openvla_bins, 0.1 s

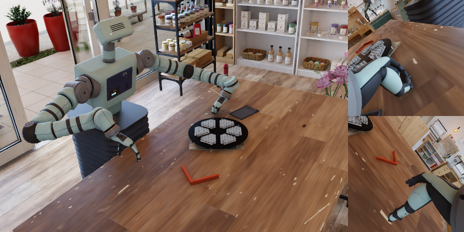R -190 169 1506, 8 87 48, 89 15 -42, 81, tips 13 -11 103, 18 87 105, 3 89 105. L 243 -14 2094, -12 76 63, 59 -46 66, 0, tips 15 -34 89, 16 -45 90, 6 -38 52. Base. Camera 1007, -7 -87 -48

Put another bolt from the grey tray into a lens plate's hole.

128 128 128 128 128 128 255 128 128 128 128 128 128 128 128 128 128 126 127 127 128 126 0 128 128 128 128 128 128 128 128 128 128 128 128
